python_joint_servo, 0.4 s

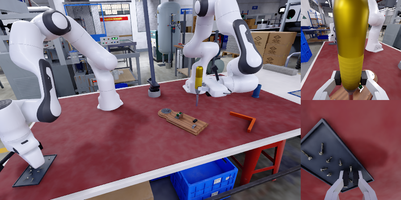R joints -59 37 19 120 -27 27 -152, 510 -703 22, 0 0 -100, -74 -68 0, 8. L joints 24 19 -19 135 85 99 26, 462 105 223, -26 -96 0, -96 26 0, 34. Camera 1099 -320 519, -87 22 -44, 28 96 -6
right.servo_j([-1.028, 0.647, 0.340, 2.100, -0.463, 0.467, -2.646])
right.gripper.move(0.008)
left.servo_j([0.424, 0.330, -0.325, 2.363, 1.482, 1.728, 0.454])
left.gripper.move(0.034)

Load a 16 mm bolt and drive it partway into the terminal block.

right.servo_j([-1.020, 0.662, 0.330, 2.092, -0.468, 0.458, -2.632])
right.gripper.move(0.009)
left.servo_j([0.424, 0.329, -0.325, 2.363, 1.483, 1.728, 0.455])
left.gripper.move(0.000)
